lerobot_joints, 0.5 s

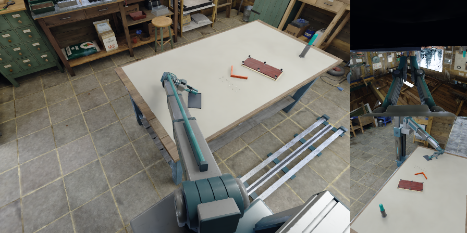R joints 22 71 223 223 -62 -105 -63, 686 -470 39, -70 -63 -34, 67 -74 0, 6. Torso joints 680. Base. Camera 18 130 902, 51 -33 -79, -54 -84 0
{"j1.pos": 22.4, "j2.pos": 71.1, "j3.pos": 223.0, "j4.pos": 222.9, "j5.pos": -61.8, "j6.pos": -105.2, "j7.pos": -62.7, "grip.pos": 6, "t1.pos": 680.0, "forward.pos": 0.0, "left.pos": 0.0, "turn_left.pos": 0.0}

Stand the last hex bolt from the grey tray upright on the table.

{"j1.pos": 24.7, "j2.pos": 73.9, "j3.pos": 220.9, "j4.pos": 220.9, "j5.pos": -57.2, "j6.pos": -103.9, "j7.pos": -61.7, "grip.pos": 0, "t1.pos": 680.1, "forward.pos": 0.0, "left.pos": -0.2, "turn_left.pos": 0.0}
